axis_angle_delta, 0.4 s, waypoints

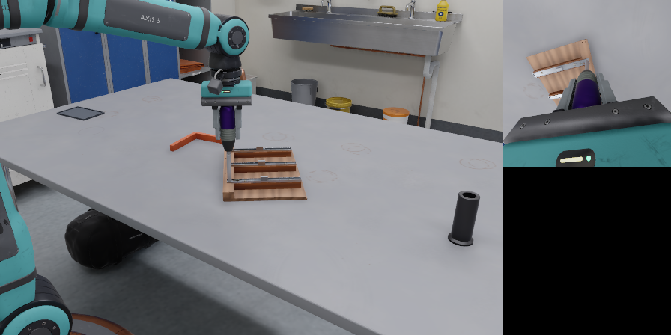R 557 51 148, 0 0 -100, -84 54 0, 35. Base. Camera 40 -858 526, 49 77 -41, 84 -54 -1

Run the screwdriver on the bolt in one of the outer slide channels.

position: 0.0 0.1 -0.6; rotation: -0.71 -0.55 -0.44 0.1; gripper: 0.0
base: 0.0 0.0 0.0
